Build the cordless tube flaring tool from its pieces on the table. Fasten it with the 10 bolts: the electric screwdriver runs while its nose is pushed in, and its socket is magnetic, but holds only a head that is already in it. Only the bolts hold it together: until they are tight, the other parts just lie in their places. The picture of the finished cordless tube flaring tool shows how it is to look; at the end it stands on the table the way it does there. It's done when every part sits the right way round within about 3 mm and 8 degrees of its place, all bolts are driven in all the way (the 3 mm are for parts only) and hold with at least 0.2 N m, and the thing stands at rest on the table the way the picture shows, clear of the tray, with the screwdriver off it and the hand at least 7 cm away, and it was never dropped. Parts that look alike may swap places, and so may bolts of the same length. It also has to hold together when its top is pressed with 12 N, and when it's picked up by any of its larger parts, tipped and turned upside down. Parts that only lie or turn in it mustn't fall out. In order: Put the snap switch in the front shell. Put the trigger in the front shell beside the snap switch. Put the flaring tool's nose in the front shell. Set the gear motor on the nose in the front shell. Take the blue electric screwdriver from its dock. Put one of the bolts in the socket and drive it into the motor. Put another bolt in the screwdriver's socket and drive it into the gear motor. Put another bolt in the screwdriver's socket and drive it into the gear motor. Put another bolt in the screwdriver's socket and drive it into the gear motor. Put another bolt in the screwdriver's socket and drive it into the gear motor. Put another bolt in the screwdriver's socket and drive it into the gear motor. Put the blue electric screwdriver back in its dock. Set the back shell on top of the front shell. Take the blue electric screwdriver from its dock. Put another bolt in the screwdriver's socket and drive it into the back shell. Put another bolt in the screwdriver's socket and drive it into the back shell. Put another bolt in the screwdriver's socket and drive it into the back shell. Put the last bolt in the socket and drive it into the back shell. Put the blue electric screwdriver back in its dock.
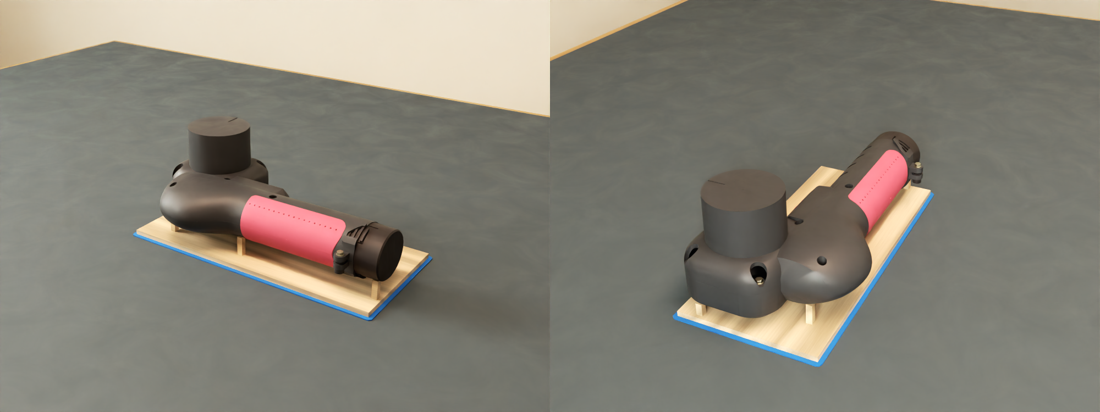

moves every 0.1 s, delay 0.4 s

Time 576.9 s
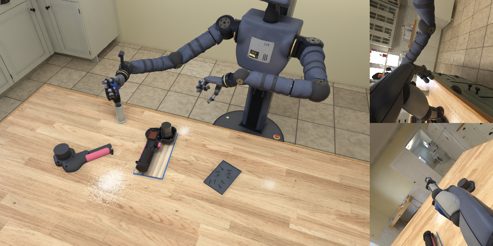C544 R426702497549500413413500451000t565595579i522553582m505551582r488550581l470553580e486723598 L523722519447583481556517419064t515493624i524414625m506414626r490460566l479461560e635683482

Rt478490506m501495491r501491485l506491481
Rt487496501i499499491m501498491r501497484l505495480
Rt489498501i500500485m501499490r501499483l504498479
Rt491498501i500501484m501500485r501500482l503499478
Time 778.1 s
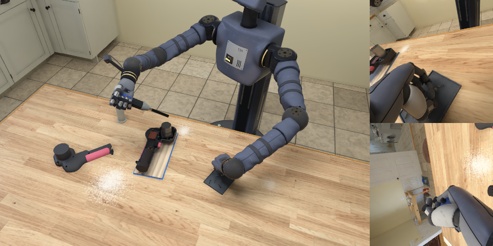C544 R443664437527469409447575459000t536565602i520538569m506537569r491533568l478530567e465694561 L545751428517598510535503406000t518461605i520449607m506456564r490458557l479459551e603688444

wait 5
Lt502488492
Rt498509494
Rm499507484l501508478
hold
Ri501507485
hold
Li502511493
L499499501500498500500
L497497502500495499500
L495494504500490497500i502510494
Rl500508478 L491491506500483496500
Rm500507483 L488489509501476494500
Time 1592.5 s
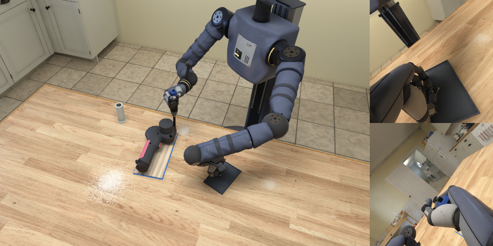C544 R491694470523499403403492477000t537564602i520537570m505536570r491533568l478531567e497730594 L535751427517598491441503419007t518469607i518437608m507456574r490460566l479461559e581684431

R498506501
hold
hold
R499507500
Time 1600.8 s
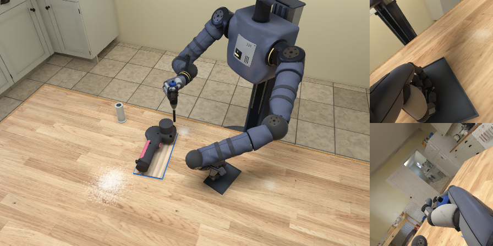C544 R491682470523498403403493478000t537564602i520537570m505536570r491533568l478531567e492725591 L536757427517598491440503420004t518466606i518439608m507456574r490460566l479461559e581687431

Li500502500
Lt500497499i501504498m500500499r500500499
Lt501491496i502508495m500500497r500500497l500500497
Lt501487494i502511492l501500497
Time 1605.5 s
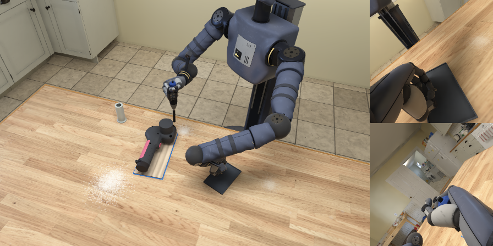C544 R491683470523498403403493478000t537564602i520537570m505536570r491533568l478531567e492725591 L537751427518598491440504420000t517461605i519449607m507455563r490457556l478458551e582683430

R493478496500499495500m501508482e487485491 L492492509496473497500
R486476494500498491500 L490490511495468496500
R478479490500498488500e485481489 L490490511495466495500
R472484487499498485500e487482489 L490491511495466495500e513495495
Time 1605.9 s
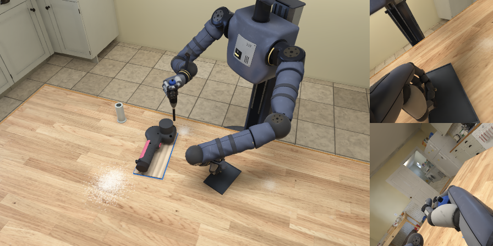C544 R490680470522498403403493478000t537564602i520537570m505536570r491533568l478531567e490723590 L535750428521597492451503413000t517461605i519449607m507455563r490457556l478458551e582683430

R471487487499497483500 L491491510496465494500
R471487488499497482500m500508482 L491490510497465494500
R470489488499497481500i500506484e490482491 L491490510498465494500
R470491487499497481500 L490490509499465494500
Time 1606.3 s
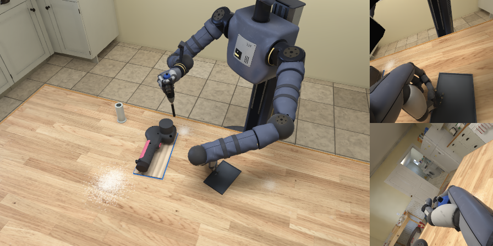C544 R484670467524494403403505476000t537564602i520537570m506536570r491533568l478531567e485716585 L531746433530595496495498400000t517461605i519449607m507455562r490457556l478458551e586683429

R470494487500497482500 L489490510500466493500
R470496487500497482500e492482492 L489491511501466493500e518493496
R468496487499497481500 L491490511502465494500
R468496485499497480500e494479488 L492489510503465494500
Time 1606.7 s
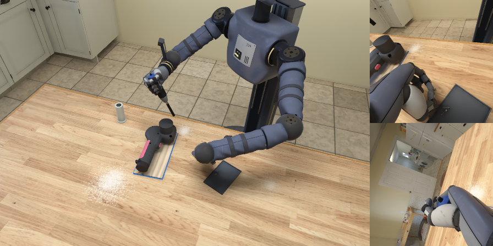C544 R470664460526483405411534470000t537564602i520537570m506536570r491533568l478531567e480707579 L527741438538592512551490415000t517461605i519449607m507455562r490457556l478458551e595681426

R470499485499497481500 L493490510504465494500
R471503486500498483500i501506484 L493490511504465494500
R476510489500498486500 L493490511505465495500
R484515493500499490500 L493489511505466496500
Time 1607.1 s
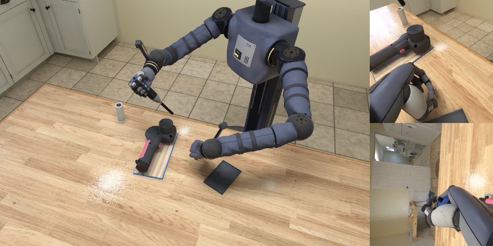C544 R455662454524473407426557464000t537565602i520537570m506536570r491533568l478531567e478699574 L522736443535587534586484452000t518461605i519449607m507455562r490457556l478458551e603678425

R491517496501499494500e502501497 L493490511506466496500e519488500
R496515498 L493491511507465497500
R499512499m499508482 L494491511507466498500
R501508499501501499500 L494491511507467499500
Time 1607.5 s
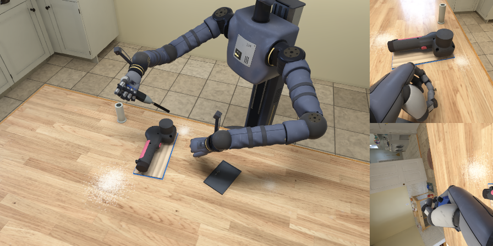C544 R444665448520466408443572461000t537565602i520537570m506536570r491533568l478531567e478696569 L518732448518582554598478500000t518461605i519449607m507455562r490457556l478458551e613675424

R501504500 L494492512506468500500
Rm500508482 L494491512506469500500t502489493e505504501
L495491512507469501500e502513502
R500499500 L495492511507468502500
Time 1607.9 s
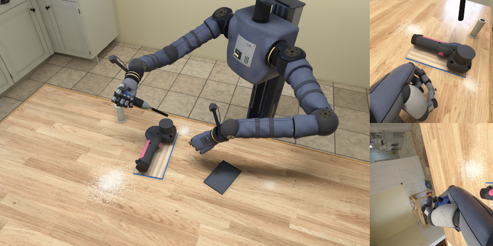C544 R442671447520465408446574460000t537565602i520537570m505536570r491533568l478531567e479697569 L514728454490576565585472545000t518461605i519449607m507455562r490457556l478458551e620671424

L495493510506471502500
L495493508505476502500
Rl501508478 L496495507504482501500
L497497505503487500500
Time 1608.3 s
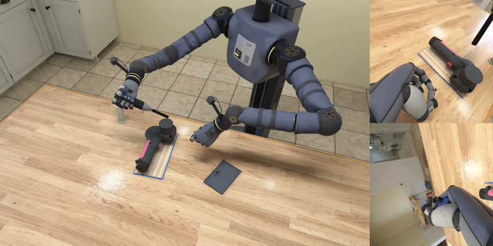C544 R442672447519465408446574461000t537565602i520537570m505536570r491533568l478531567e479697569 L511724459460569560556466576000t518461605i519449607m507455562r490457556l478458551e620675425

L498498503501492501500
L499499502
hold
hold
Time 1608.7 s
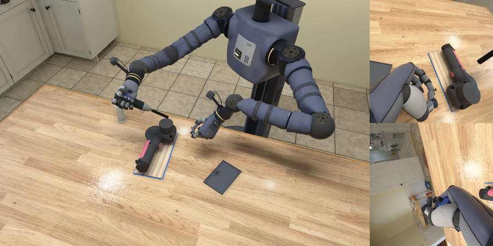C544 R442672447519466408446574461000t537565602i520537570m505536570r491533568l478531567e479697569 L508722461441564549531462587000t518461605i519449607m507455562r490457556l478458551e616677425

L501500500
hold
hold
hold
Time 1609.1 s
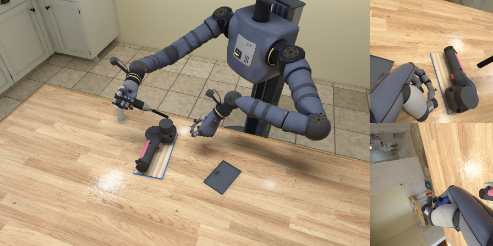C544 R442672447519466408446574461000t537565602i520537570m505536570r491533568l478531567e479697569 L507721462437563545525462589000t518461605i519449607m507455562r490457556l478458551e614679425

hold
Rl500507478
hold
Ri501506484
Rr500509478
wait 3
Rr499509478
R500498500500499499500
hold
hold
R501499501
hold
hold
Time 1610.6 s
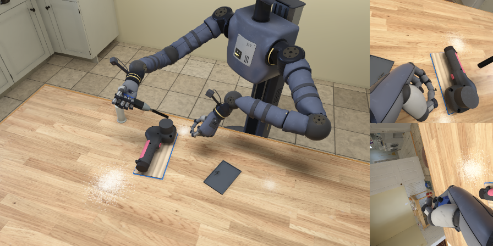C544 R442672447519465408446574460000t537565602i520537570m505536570r491533568l478531567e479697568 L507721462438564545525462589000t518461605i519449607m507455562r490457556l478458551e614679425

R500499500l501508478
hold
hold
hold
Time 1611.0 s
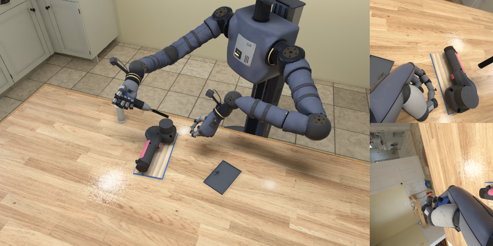C544 R442672447519465408446574460000t537565602i520537570m505536570r491533568l478531567e479697569 L507721462438564545525462589000t518461605i519449607m507455562r490457556l478458551e614679425

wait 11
Rl500507478
hold
hold
Rm501508482
hold
hold
Rm500508482r499509478
hold
hold
hold
hold
hold
hold
hold
hold
Rl501508478
hold
hold
Rm499508482
hold
hold
hold
hold
Rm500508482
hold
hold
hold
hold
Rl500507478
hold
hold
hold
R503500501499500500500
R508502503496498499500
R516505505491495499500
R525508507485492499500
R529511509482491499500
R529512508482491499500
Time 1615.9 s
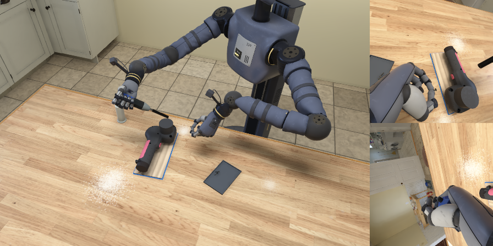C544 R443672447520463409446573458000t537565602i520537570m505536570r491533568l478531567e480699569 L507721462438564545525462589000t518461605i519449607m507455562r490457556l478458551e614679425

R526510506484492499500
R521508504489495499500
R516506502
R513505501499499500500
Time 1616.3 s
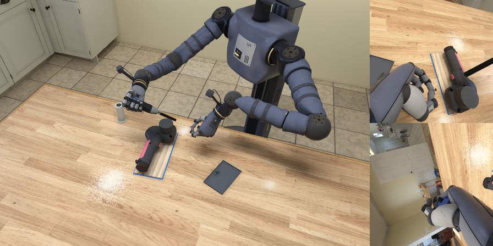C544 R454676451529443423453562437000t537565602i520537570m505536570r491533568l478531567e489714571 L507721462438564545525462589000t518461605i519449607m507455562r490457556l478458551e614679425

R508504500l501508478
hold
R501499500500500500500
hold
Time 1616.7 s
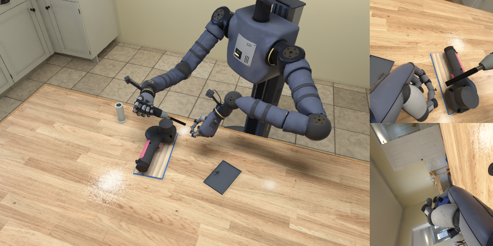C544 R462680453533434433458553427000t537565602i520537570m505536570r491533568l478531567e497722569 L507721462438563545525462589000t518461605i519449607m507455562r490457556l478458551e614679425

hold
hold
hold
hold
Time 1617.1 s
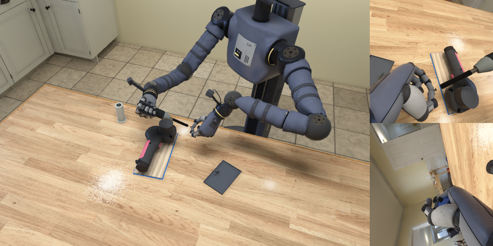C544 R464681453533433433458553426000t537565602i520537570m505536570r491533568l478531567e498722569 L507721462438563545525462589000t518461605i519449607m507455562r490457556l478458551e614679425

hold
hold
hold
hold
hold
Rl500508478
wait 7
Rm501508483
hold
hold
Ri500506485
Rm500508483
hold
hold
Li502510493
hold
hold
Ri501506485
hold
hold
hold
Rm499508483 L498499500
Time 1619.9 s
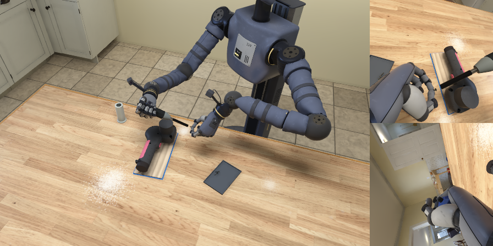C544 R464681453533433434458553426000t537565602i520537570m506536570r491533568l478531567e498722569 L507721462438564545525462589000t518461605i519449607m507455562r490457556l478458551e614679425

L496498500501500500500
L496497500
L497497500
L498498500
L498498500
L498498500
Rm500508483 L498499501
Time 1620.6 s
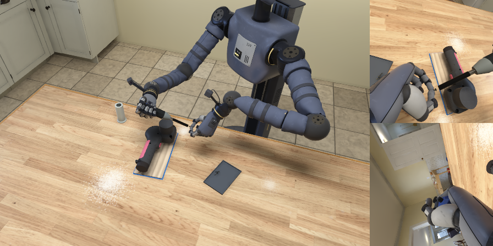C544 R464681453533433433458553426000t537565602i520537570m505536570r491533568l478531567e498722569 L506720462438563546525461588000t518461605i519449607m507455562r490457556l478458551e613679425

L499499501498499500500
L500499501495498500500
L501499501500500500500
L501500501508504499500
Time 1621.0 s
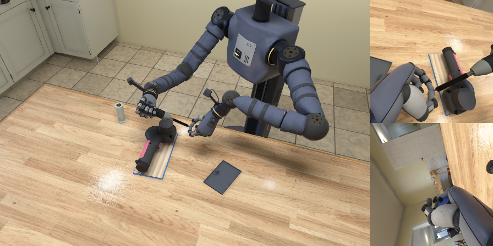C544 R464681453533433434458553426000t537565602i520537570m505536570r491533568l478531567e498722569 L505720462438563546525461588000t518461605i519449607m507455562r490457556l478458551e612679425

L500500500505503500500
L500499501496498501500
L500499502494497500500
L499500501497498500500
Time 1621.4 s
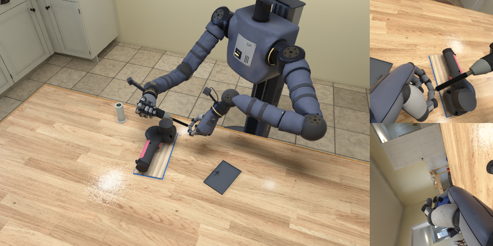C544 R464680453534433434458553426000t537565602i520537570m505536570r491533568l478531567e498722569 L505720462438563546525461588000t518461605i519449607m507455562r490457556l478458551e612679425

L500500499502501500500
L500500498508504500500
L500499499505503500500
L500498501497499500500
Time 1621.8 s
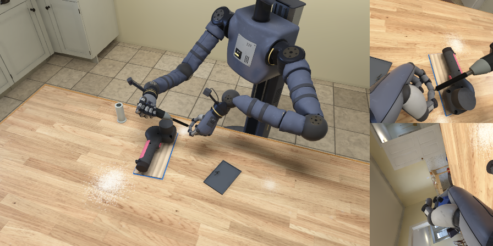C544 R464680453533433434458553426000t537565602i520537570m505536570r491533568l478531567e498722569 L505720462437565544524463590000t518461605i519449607m507455562r490457556l478458551e611679425

L499498502
L499499502498499500500
hold
L501500500
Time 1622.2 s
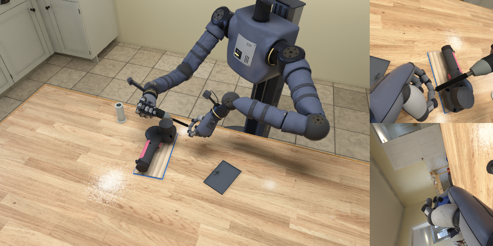C544 R464680453533433434458553426000t537565602i520537570m505536570r491533568l478531567e498722569 L505720462439562549527458587000t518461605i519449607m507455562r490457556l478458551e612679425

hold
Ri501506485m501508483
R500499500
hold
